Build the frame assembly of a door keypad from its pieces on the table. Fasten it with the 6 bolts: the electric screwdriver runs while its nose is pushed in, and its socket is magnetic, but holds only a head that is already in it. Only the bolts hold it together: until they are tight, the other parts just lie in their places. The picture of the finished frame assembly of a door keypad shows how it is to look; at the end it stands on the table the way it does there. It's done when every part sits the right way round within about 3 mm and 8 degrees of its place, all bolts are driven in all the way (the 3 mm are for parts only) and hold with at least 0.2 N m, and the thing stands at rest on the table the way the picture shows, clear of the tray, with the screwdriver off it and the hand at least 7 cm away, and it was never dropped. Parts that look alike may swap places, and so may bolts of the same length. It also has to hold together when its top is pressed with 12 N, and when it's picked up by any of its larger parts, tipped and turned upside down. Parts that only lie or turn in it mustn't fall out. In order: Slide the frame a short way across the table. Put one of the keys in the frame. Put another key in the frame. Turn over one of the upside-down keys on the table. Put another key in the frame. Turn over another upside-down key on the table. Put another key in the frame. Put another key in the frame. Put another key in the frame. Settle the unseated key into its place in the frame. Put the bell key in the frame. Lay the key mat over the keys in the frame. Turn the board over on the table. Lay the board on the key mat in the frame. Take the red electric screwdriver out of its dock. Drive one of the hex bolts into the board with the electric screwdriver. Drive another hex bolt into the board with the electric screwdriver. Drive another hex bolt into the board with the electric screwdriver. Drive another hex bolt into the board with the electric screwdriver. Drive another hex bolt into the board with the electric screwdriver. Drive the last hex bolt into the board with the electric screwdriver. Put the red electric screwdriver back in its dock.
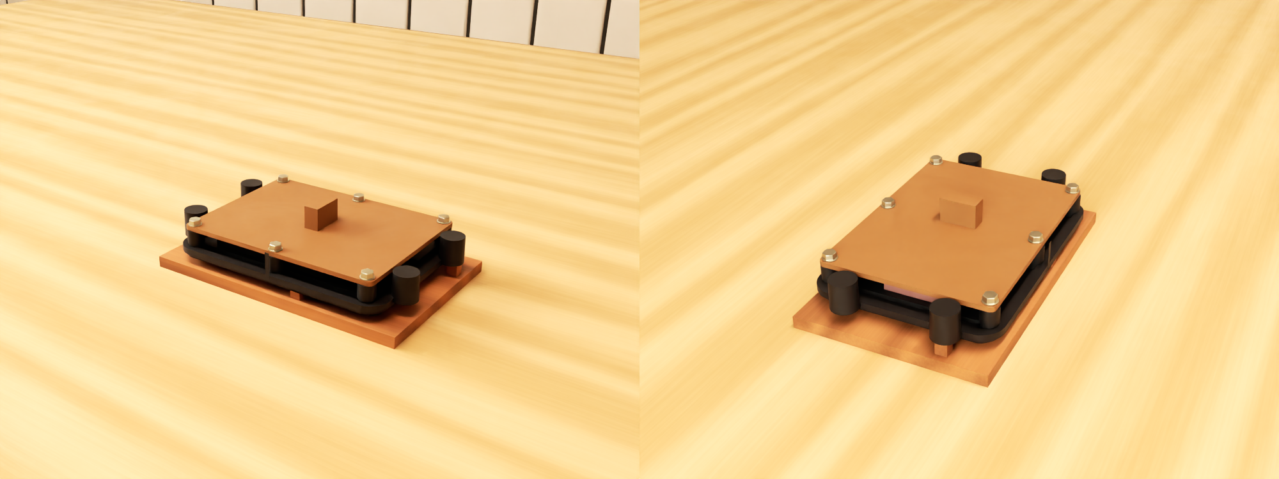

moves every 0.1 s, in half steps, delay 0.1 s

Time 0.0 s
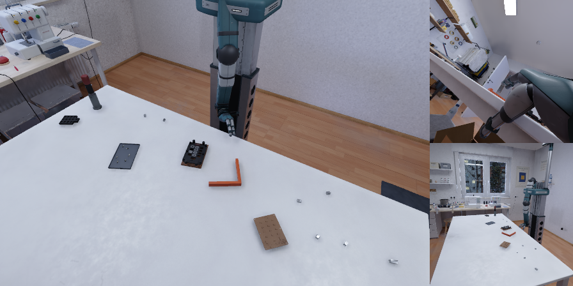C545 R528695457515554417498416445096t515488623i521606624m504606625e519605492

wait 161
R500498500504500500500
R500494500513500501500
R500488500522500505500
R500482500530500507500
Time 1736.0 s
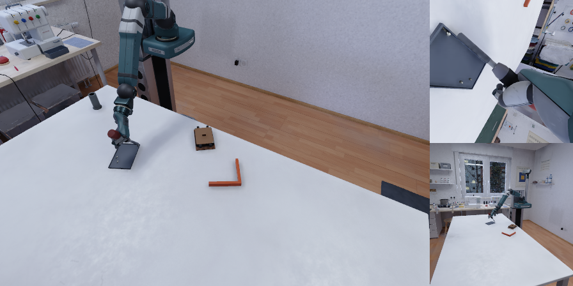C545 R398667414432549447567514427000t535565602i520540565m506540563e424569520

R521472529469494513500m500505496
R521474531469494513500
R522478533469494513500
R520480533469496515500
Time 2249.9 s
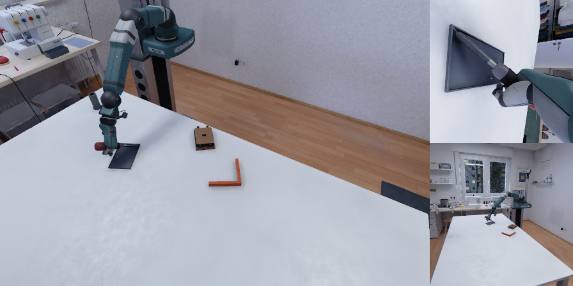C545 R385685418443581484548518414000t535565602i520540565m505540564e416582518

hold
hold
hold
hold
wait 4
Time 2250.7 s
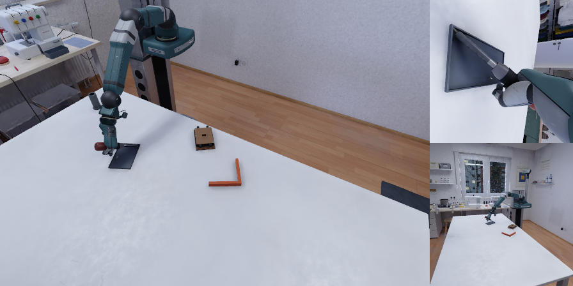C545 R385685419443581484548518414000t535565602i520540565m505540564e416582518

Ri501510495
hold
hold
hold
hold
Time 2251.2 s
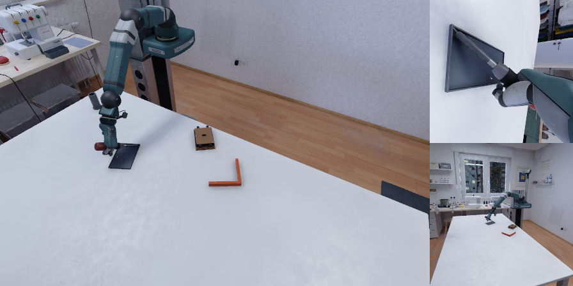C545 R385685419443581485548518414000t535565602i520540565m505540564e416582518

hold
hold
hold
Ri502509494
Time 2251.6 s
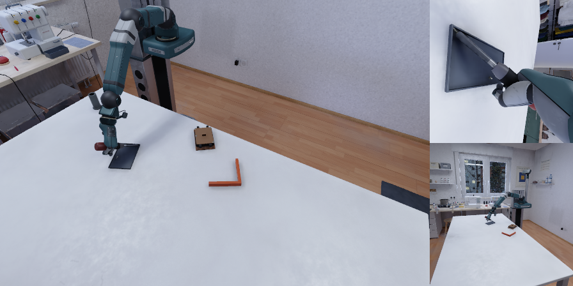C545 R385685419443581485548518414000t535565602i520540565m505540564e416582518

hold
hold
hold
hold
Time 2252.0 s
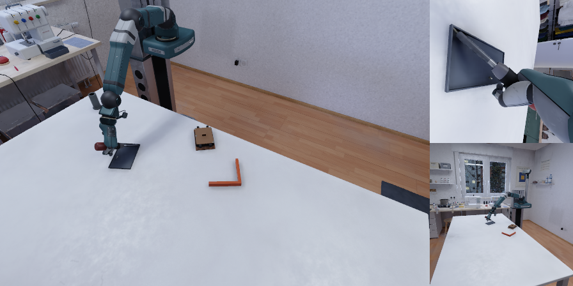C545 R385685419443581485548518414000t535565602i521540565m505540564e416582518

hold
hold
hold
Ri501509494
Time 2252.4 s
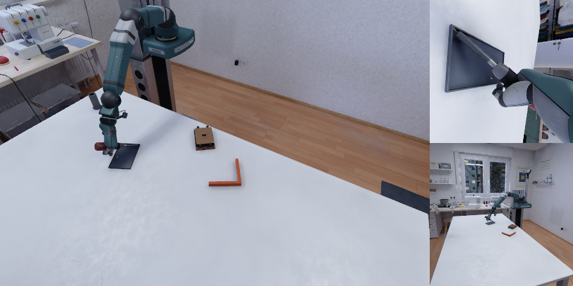C545 R385685419443581485548518414000t535565602i521540565m505540564e416582518

hold
hold
hold
hold
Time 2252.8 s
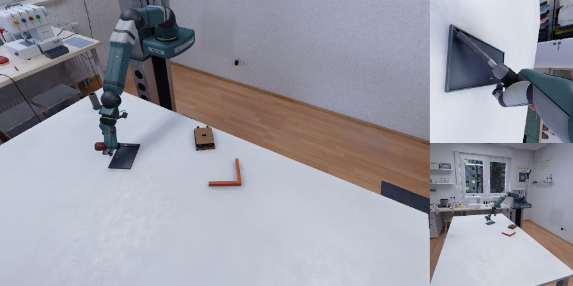C545 R385685419443581485548518414000t535565602i520540565m505540564e416582518

hold
hold
hold
hold
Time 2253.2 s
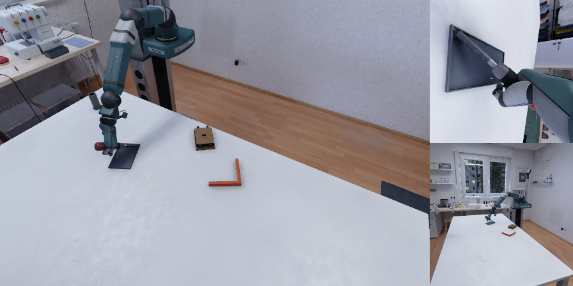C545 R385685419443581485548518414000t535565602i520540565m505540564e416582518

hold
hold
hold
Rm500506496
hold
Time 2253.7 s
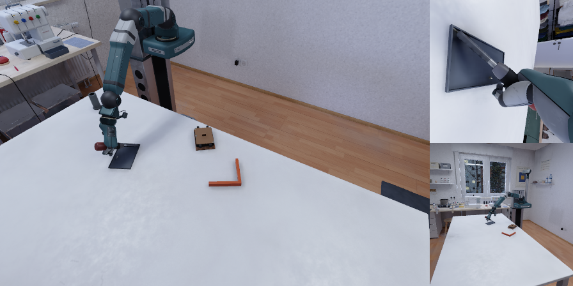C545 R385685419443581485548518414000t535565602i520540565m505540564e416582518

hold
R500498500
R504498494501494504500
R509496489505488507500
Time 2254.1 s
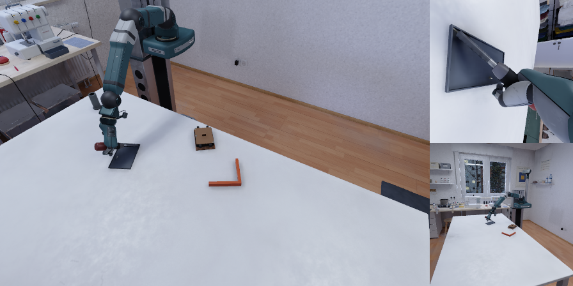C545 R385685418443581485549518414000t535565602i520540565m505540564e416582518

R512496485507486508500
R514498485506486506500
R514498485505486507500m501505495
R511498488504488505500
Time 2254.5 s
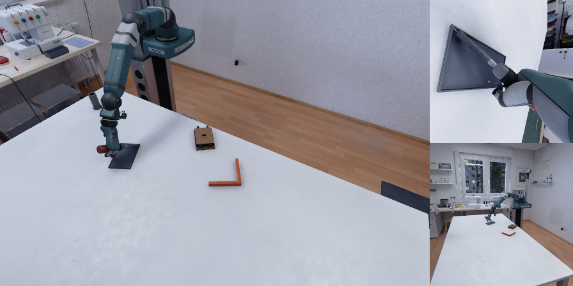C545 R388685415440579483556525421000t535565602i520540565m505540564e418585517

R501500497498498501500
R491500510494508496500
R486500515493512492500
R485500518493514492500
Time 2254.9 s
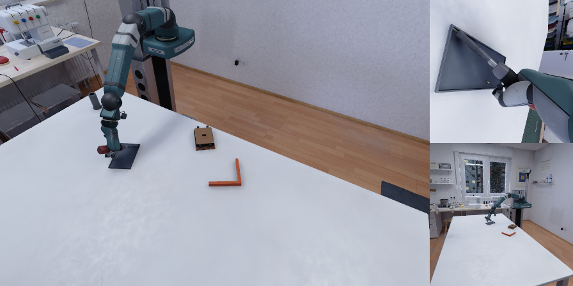C545 R388685415441579483555524420000t535565602i520540565m506540564e418586516

R485500518491512493500
R487500517492512494500
R487502517492512494500m500506495
R488502519492512494500
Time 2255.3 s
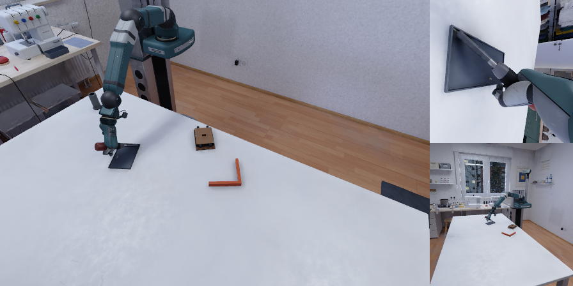C545 R385685419443581485548517414000t535565602i520540565m506540564e416582518

R489502518489512493500
R489502518490510495500
R490502520490510495500
R490502520490510495500
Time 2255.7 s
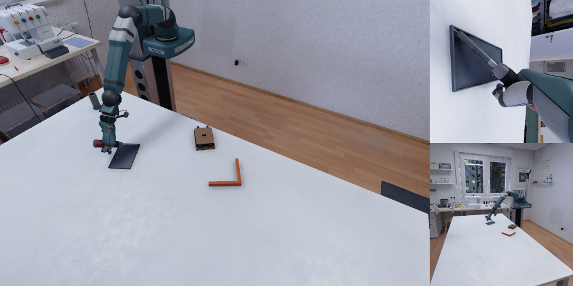C545 R383686422446583484541509409000t535565602i520540565m506540564e415579519

R492502520488510496500
R492500520488510496500
R491502518488508496500
R493502515488508496500
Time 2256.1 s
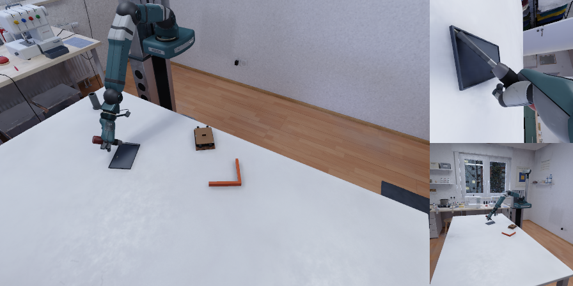C545 R382686426448584482533500406000t535565602i520540565m506540564e414576520

R495500510
Rm500506495
R499498503
R499496503
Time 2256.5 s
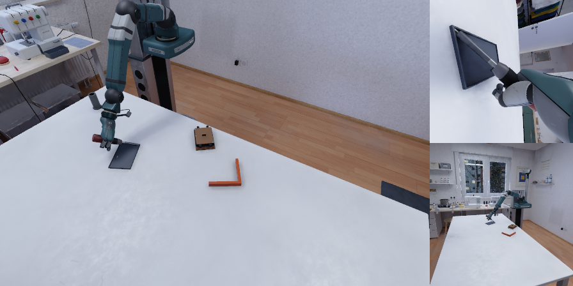C545 R381686427449584480530495405000t535565602i520540565m506540564e413575520

hold
R501494502
R500494500
R499494498i500509494
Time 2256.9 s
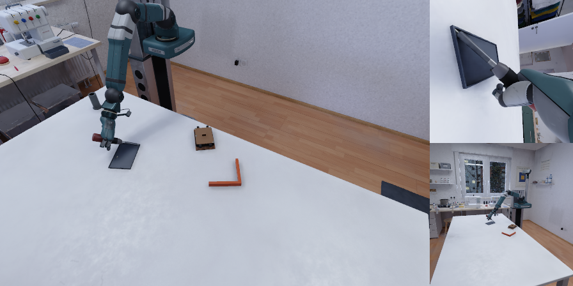C545 R381686428449583480530495405000t535565602i520540565m506540563e413575521

hold
R499494498
R499494498
R499494498
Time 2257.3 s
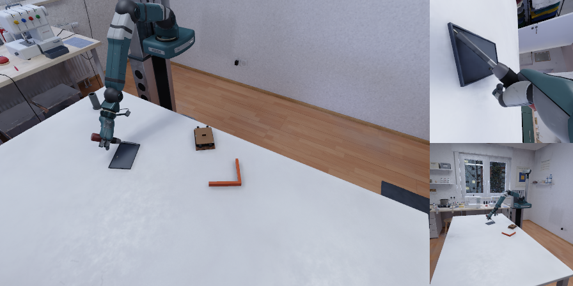C545 R380685427448583480530495405000t535565602i520540565m505540564e413575521

R499494498
R499492498499500498500i502509494
hold
hold
